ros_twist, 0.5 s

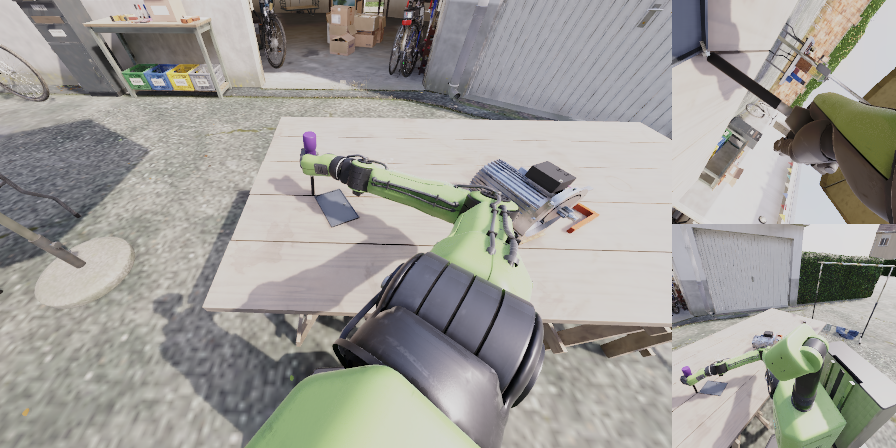R 581 -468 129, 83 -55 -6, 55 83 -10, 0, tips 24 60 120, 16 60 124, 6 38 71, -9 35 65. Base. Head -48 50. Camera 102 -58 527, 43 -48 -77, -74 -67 0

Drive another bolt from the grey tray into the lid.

twist: {linear: {x: 0.000, y: 0.006, z: 0.000}, angular: {x: -0.01, y: 0.01, z: 0.13}}
gripper: {position: 0.000}
thumb: {thumb_x: 0.000, thumb_y: 0.000, thumb_z: 0.000}
index: {index_x: 0.000, index_y: 0.000, index_z: 0.000}
middle: {middle_x: 0.000, middle_y: 0.000, middle_z: 0.000}
ring: {ring_x: 0.000, ring_y: 0.000, ring_z: 0.000}
cmd_vel: {linear: {x: 0.000, y: 0.000}, angular: {z: 0.000}}
head: {pan: 0.00, tilt: 0.00}
